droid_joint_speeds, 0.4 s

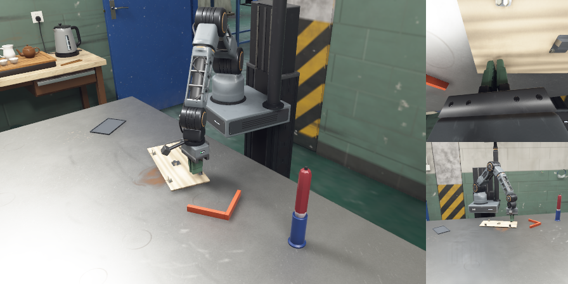R joints -47 44 100 0 35 -140, 381 341 801, 0 0 -100, 11 -99 0, 5. Torso joints 480. Base. Camera 825 1337 1477, -40 -79 -47, -89 46 -2

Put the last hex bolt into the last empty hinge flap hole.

[0.00, 0.02, 0.00, 0.00, -0.02, 0.00, 0.94, 0.000, 0.000, 0.000, 0.000]
